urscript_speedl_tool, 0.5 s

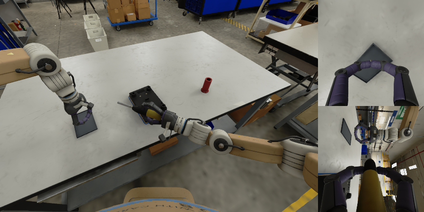R -70 407 317, -91 -4 40, 4 -100 -1, 22, tips 0 -21 129, 0 18 131. L -333 504 337, 0 100 0, -25 0 -97, 0, tips 0 6 129, 0 -6 130. Base. Head 0 50. Camera 565, 0 77 64, 100 0 0

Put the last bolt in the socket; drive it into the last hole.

speedl(in_tool([0.001, -0.002, 0.013, 0.00, 0.00, 0.00]), a=5) # right
rq_move(240) # right
set_thumb([0.000, 0.000, 0.000]) # right
set_index([0.000, 0.000, 0.000]) # right
speedl(in_tool([0.039, -0.025, -0.034, 0.00, 0.00, 1.18]), a=5) # left
rq_move(255) # left
set_thumb([0.000, 0.000, 0.000]) # left
set_index([0.000, 0.000, 0.000]) # left
set_base([0.000, 0.000, 0.000])
set_head([0.00, 0.00])
